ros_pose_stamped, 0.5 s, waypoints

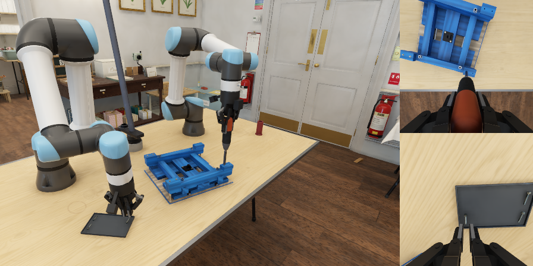R 479 -340 51, -11 13 -99, -80 -59 1, 10. L 560 92 269, 2 0 -100, 0 100 0, 36. Camera 1106 -685 624, -62 69 -38, 73 68 4
right_pose: {position: {x: 0.4787, y: -0.3396, z: 0.0509}, orientation: {x: -0.889, y: 0.449, z: 0.079, w: 0.035}}
right_gripper: {position: 0.0100}
left_pose: {position: {x: 0.5597, y: 0.0923, z: 0.2691}, orientation: {x: 0.000, y: 1.000, z: 0.000, w: 0.008}}
left_gripper: {position: 0.0362}

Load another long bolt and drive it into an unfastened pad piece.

left_pose: {position: {x: 0.5576, y: 0.0933, z: 0.2637}, orientation: {x: 0.000, y: 1.000, z: 0.001, w: 0.009}}
left_gripper: {position: 0.0009}
